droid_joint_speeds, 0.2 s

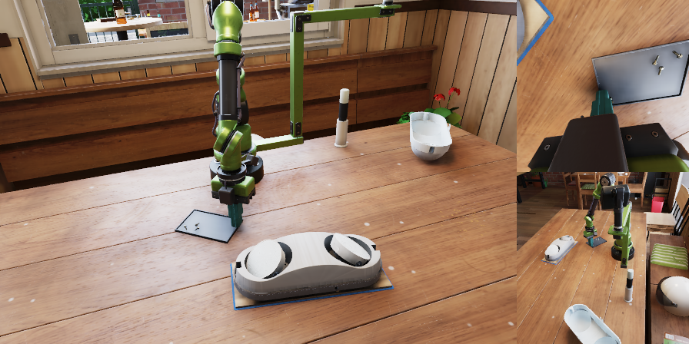R joints 2 16 -13 140 2 29 8, 257 -66 20, 0 1 -100, -63 -78 -1, 0. Camera 967 -203 556, -84 24 -49, 30 95 -5

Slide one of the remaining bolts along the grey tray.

[0.06, -0.01, -0.01, 0.02, 0.01, -0.01, -0.07, 1.00]
